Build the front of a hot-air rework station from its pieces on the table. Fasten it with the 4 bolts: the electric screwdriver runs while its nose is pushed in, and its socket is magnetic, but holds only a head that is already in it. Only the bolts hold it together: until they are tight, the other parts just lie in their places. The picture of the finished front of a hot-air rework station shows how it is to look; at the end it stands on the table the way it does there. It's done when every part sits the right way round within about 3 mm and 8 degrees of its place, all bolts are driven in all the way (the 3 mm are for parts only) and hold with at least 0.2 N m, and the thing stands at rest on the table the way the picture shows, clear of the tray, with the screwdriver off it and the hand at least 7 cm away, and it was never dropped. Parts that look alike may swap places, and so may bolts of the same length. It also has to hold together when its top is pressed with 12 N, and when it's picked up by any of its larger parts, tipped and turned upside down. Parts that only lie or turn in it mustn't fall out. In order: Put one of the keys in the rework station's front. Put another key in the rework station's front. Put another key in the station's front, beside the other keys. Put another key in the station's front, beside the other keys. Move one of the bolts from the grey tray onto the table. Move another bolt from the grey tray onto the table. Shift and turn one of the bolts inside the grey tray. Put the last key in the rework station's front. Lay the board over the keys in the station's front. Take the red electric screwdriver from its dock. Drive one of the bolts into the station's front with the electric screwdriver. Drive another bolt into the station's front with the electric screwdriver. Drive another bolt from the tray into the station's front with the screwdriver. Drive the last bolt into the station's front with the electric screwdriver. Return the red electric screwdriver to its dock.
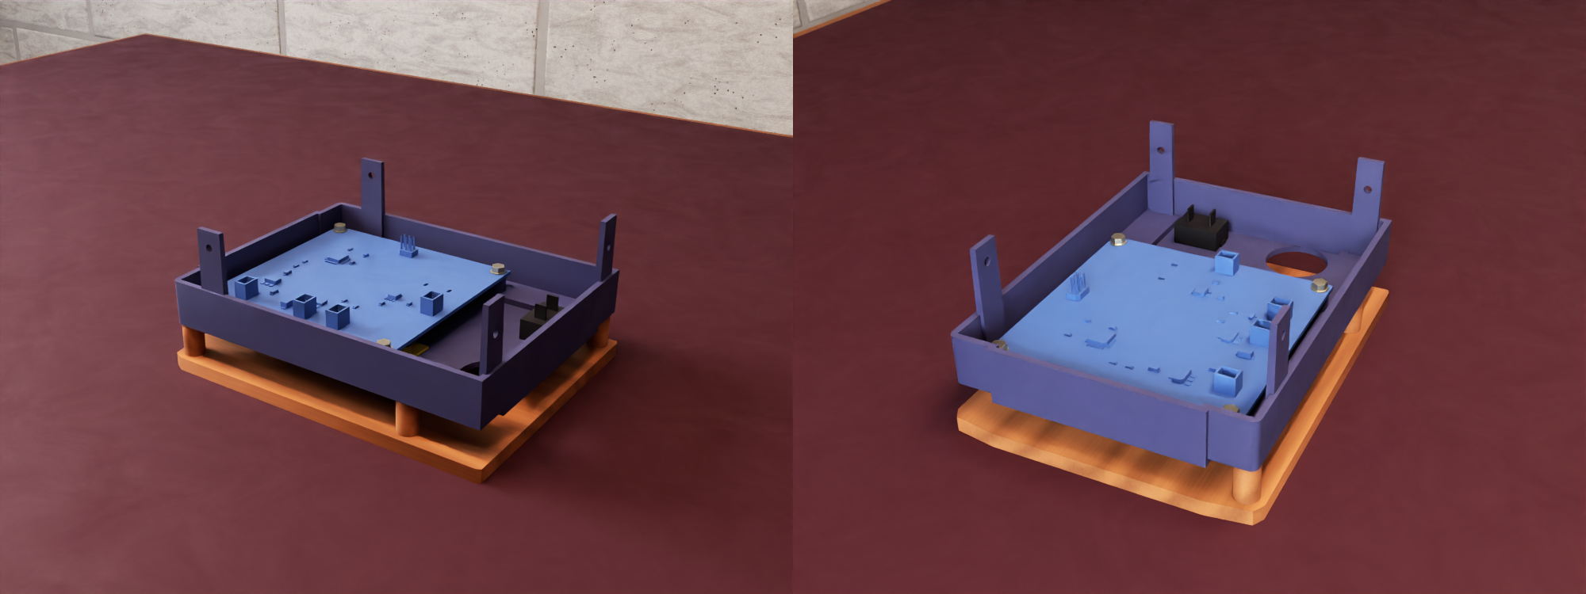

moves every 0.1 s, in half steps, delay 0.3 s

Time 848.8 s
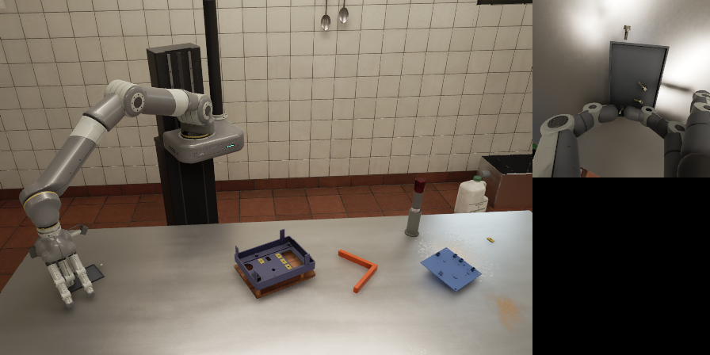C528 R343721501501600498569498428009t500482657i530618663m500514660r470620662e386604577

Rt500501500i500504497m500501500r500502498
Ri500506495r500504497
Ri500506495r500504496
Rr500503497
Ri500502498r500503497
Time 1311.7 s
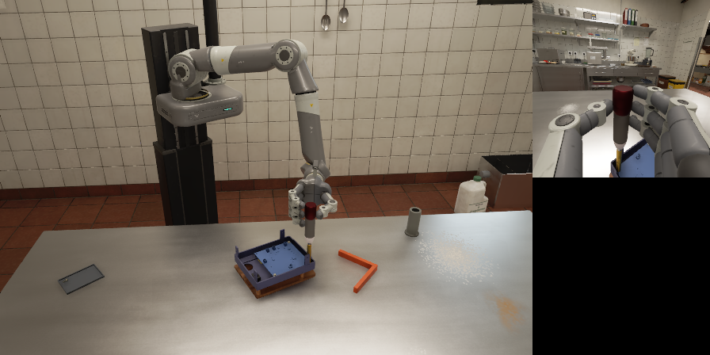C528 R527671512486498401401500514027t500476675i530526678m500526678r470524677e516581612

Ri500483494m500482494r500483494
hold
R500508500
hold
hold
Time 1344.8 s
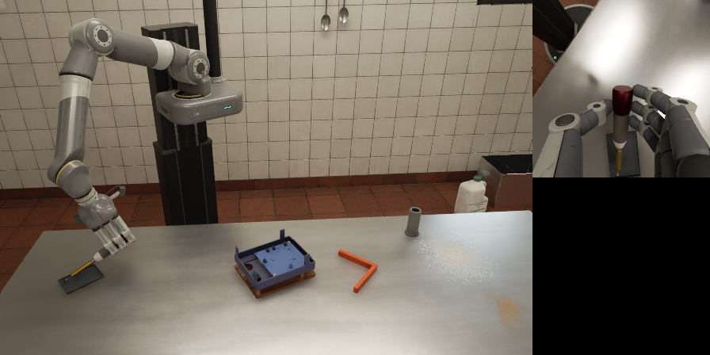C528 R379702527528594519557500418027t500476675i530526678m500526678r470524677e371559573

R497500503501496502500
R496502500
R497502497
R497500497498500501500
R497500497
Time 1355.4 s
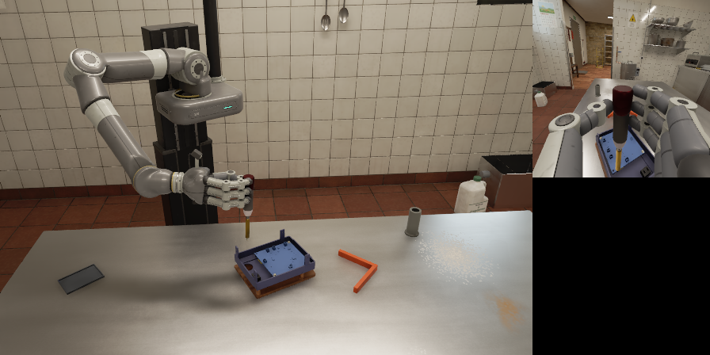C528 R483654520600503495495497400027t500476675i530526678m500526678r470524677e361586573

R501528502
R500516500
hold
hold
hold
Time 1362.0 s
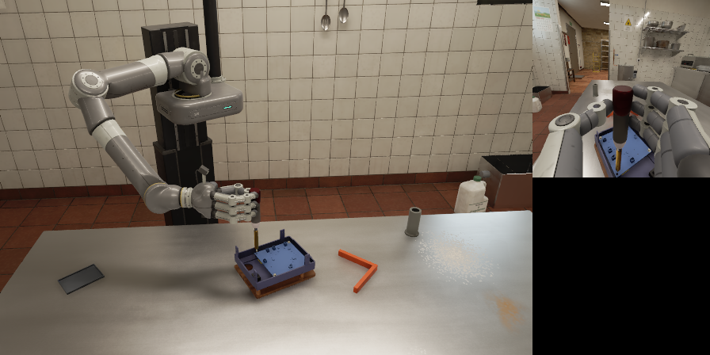C528 R484665522600501493493498400027t500476675i530526678m500526678r470524677e361596573

R500504500
hold
hold
hold
hold
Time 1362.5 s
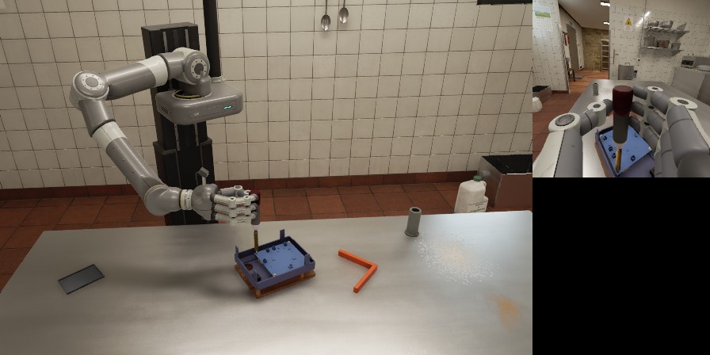C528 R484667522600501493493498400027t500476675i530526678m500526678r470524677e361597572

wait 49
R500500500
R499502498
R500504500
R500504500
R500504500
hold
hold
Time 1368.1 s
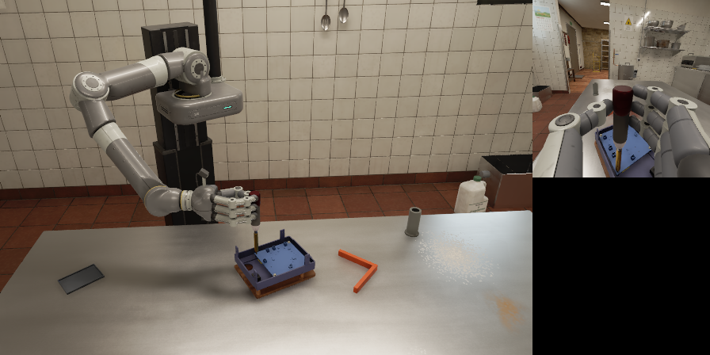C528 R484668522600501493493498400027t500476675i530526678m500526678r470524677e361598572

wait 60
R500500500
R500502500
R500504500
R500504500
R500504500
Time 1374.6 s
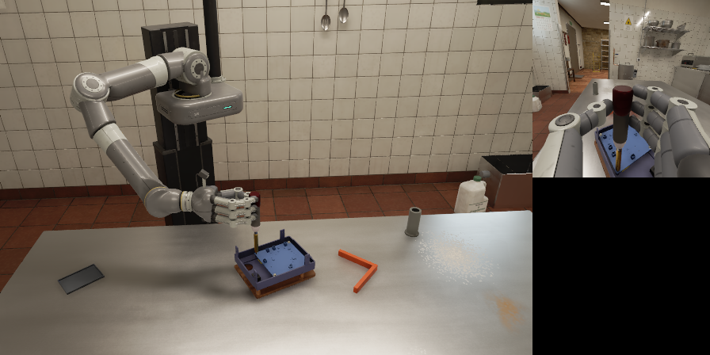C528 R484668522600501493493498400027t500476675i530526678m500526678r470524677e361599572

R500504500
R498506501500500500500
R498508501
R498508501
R498508501
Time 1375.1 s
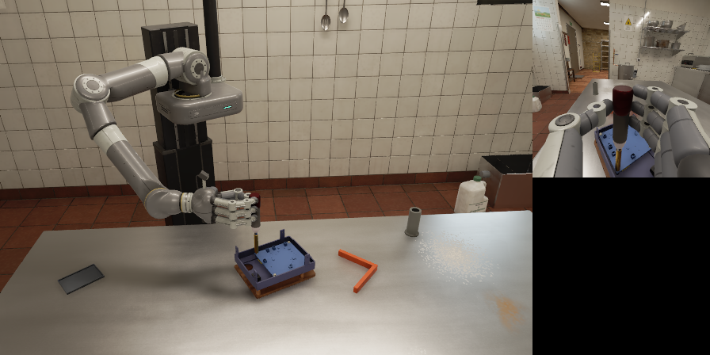C528 R484669522600501493493498400027t500476675i530526678m500526678r470523677e361599572

hold
R498508501
hold
hold
hold
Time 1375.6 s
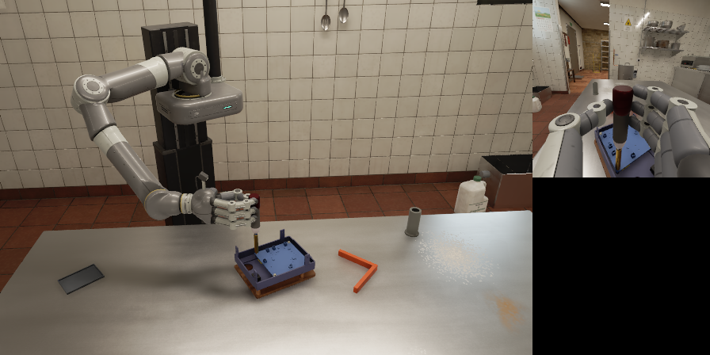C528 R484670522600500493493498400027t500476675i530526678m500526678r470524677e361600572

hold
hold
hold
hold
R498508501
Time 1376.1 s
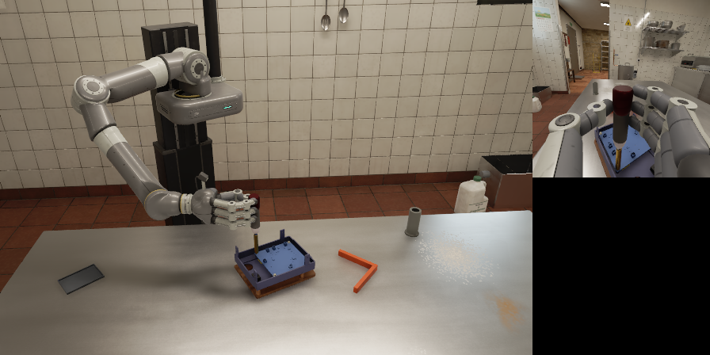C528 R484670522600500493493498400027t500476675i530526678m500526678r470524677e361600572

hold
hold
hold
hold
hold
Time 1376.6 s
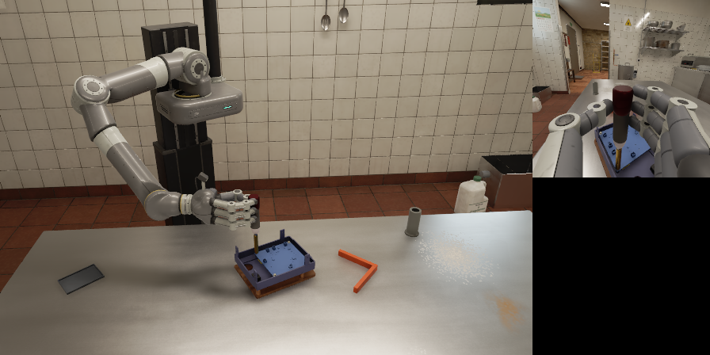C528 R483670522600500493493498400027t500476675i530526678m500526678r470524677e361600572

R498508501
hold
hold
hold
hold
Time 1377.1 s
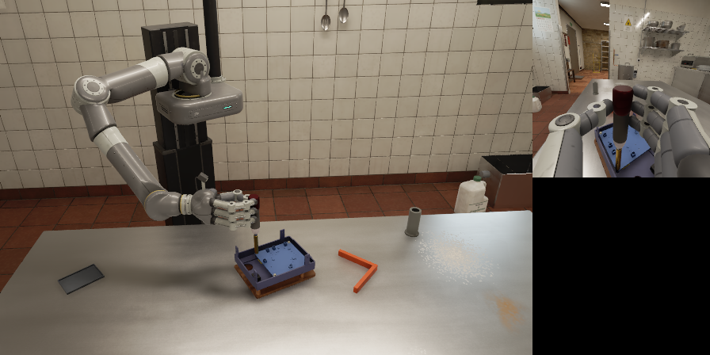C528 R483670522600500493493498400027t500476675i530526678m500526678r470524677e361601572

R500508500
hold
hold
hold
hold
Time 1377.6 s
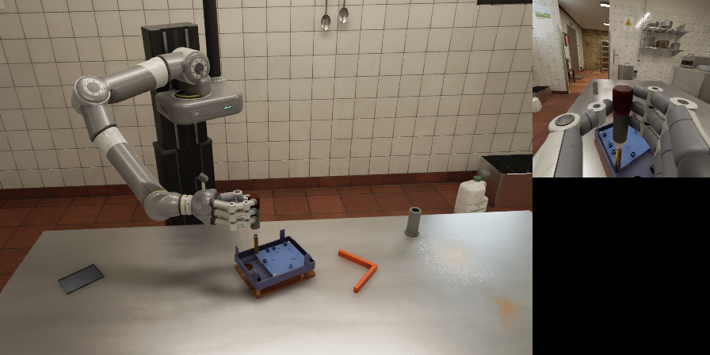C528 R484671521600500493493498400027t500476675i530526678m500526678r470523677e361601572

hold
R498508501
Ri500486496m500483494
R499508498t500525489i500483494m500480492
Ri500483495m500481493
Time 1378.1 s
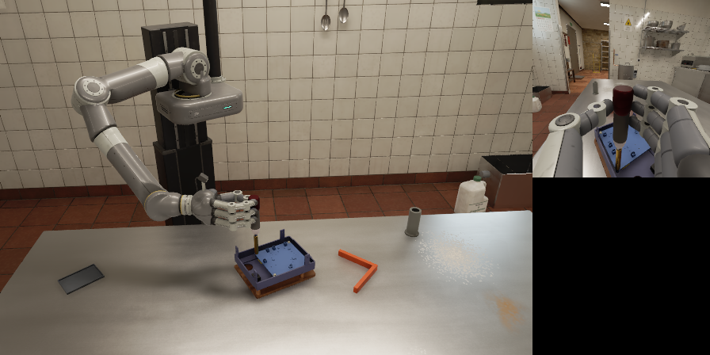C528 R484671522600500494494498400027t500478673i530528679m500528679r470525678e362601572

Ri500484495
R498508501
hold
hold
R498510501
hold
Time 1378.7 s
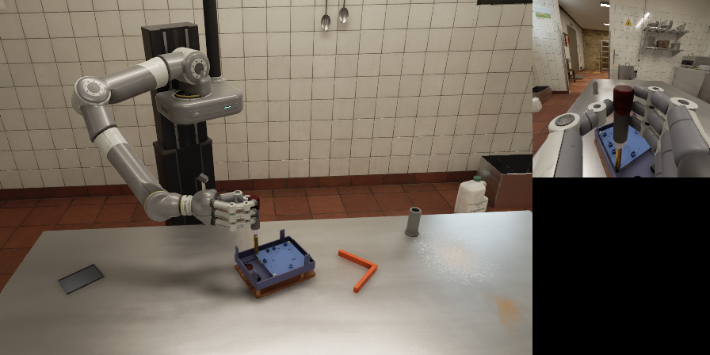C528 R484671521600500493493498400027t500477674i530527678m500527678r470524677e362601572

hold
hold
R500510500
hold
R498510501
hold
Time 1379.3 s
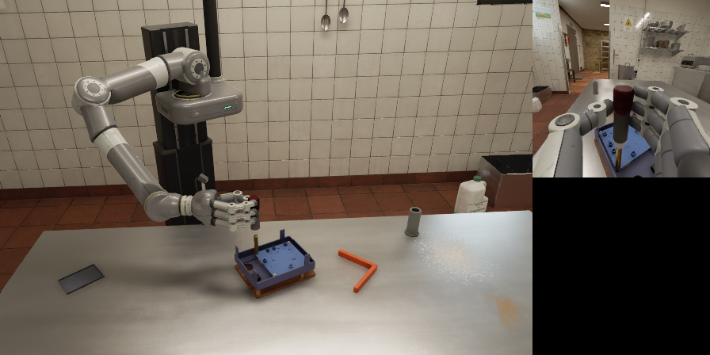C528 R484671522600500493493498400027t500477674i530527678m500527678r470524677e362601572

Rt500526489
hold
hold
hold
hold
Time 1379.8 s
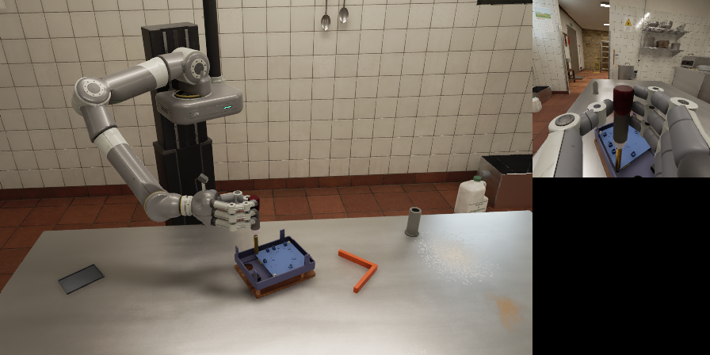C528 R484671522600500493493498400027t500477674i530527678m500527678r470524677e362601572

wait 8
R500506500
R500502500
R501500502
R501500502
R500502500
hold
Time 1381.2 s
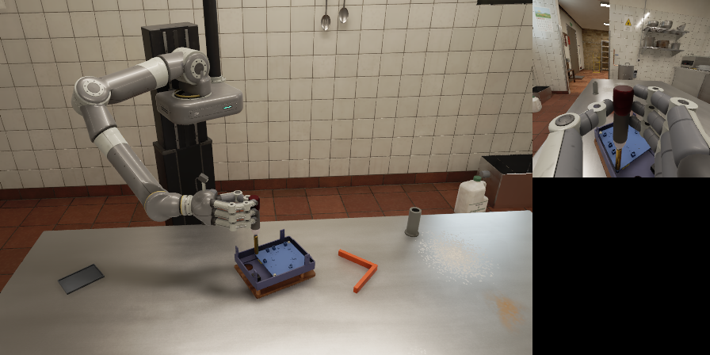C528 R484671521600500493493498400027t500476674i530527678m500527678r470524677e362601572

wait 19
Rt500526489
hold
hold
hold
hold
Rr500484495
hold
hold
hold
hold
hold
Ri500484495
hold
hold
hold
hold
hold
hold
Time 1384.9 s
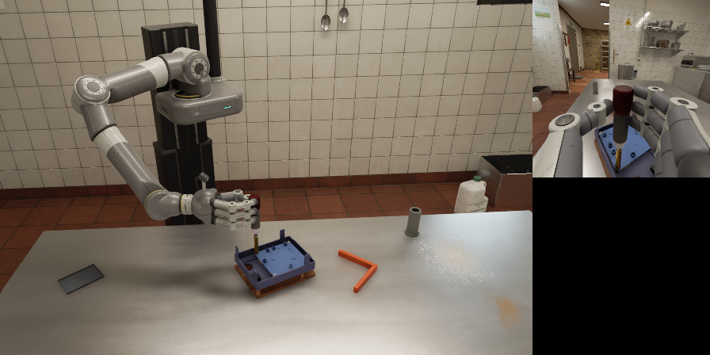C528 R484670521600501493493498400027t500476674i530527678m500527678r470524677e362600572

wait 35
R509504500501500506500
R523504498501500517500
R536504497501500526500
R543504498501500530500
R547506498502502532500t500525490i500483494m500481493r500483494
R549508497502502532500
R547510498500500533500r500484494
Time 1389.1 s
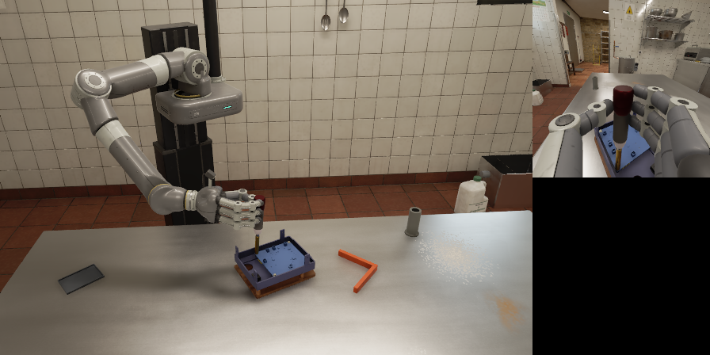C528 R489671521599514494494499400027t500477674i530528678m500527678r470525678e367589568

R546516499501500535500t500526489r500485495
R539510500502500528500i500485495m500483494
R527496501501500517500t500527488
R518484501500502509500
R516472501
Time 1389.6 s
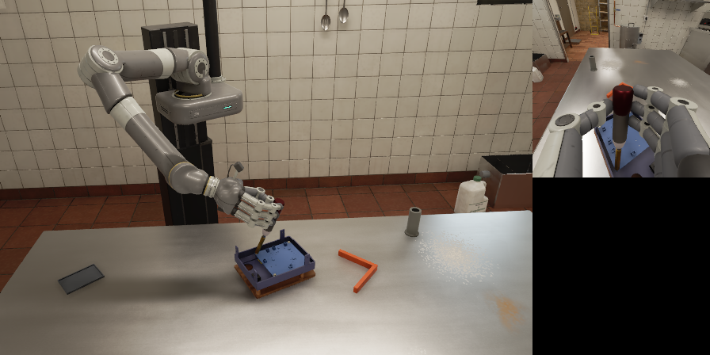C528 R502673520590542494494499400027t500475675i530526678m500526677r470523677e382572561

R514470502
R513472500
R508480498
hold
R500498500
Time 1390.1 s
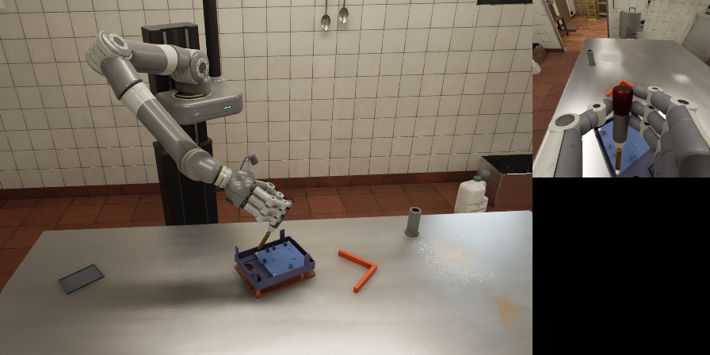C528 R507668520588547493493499400027t500475675i530526677m500526677r470523677e386565561

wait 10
Ri500486496
hold
hold
hold
hold
Rm500483495
hold
hold
hold
hold
hold
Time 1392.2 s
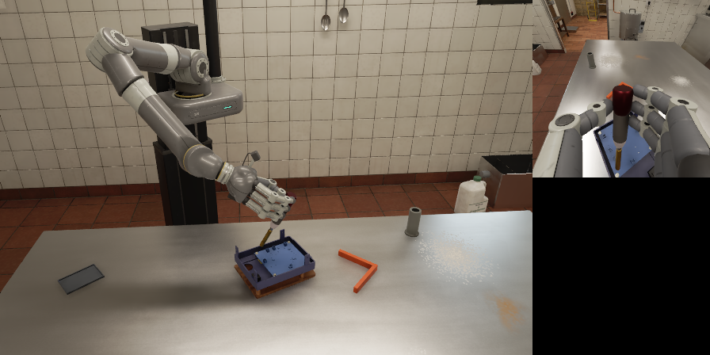C528 R508666520588547493493498400027t500475675i530526678m500526678r470524677e386564561

hold
hold
hold
hold
hold
hold
hold
hold
hold
hold
hold
hold
hold
hold
hold
hold
hold
hold
hold
hold
hold
Rt500528488
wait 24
Rt500528487
hold
hold
hold
R503494501501500502500
R511480504503500505500
R520470506505502511500
R526476514511506524500e569420510
R527484521515508533500
R525484517513510534500
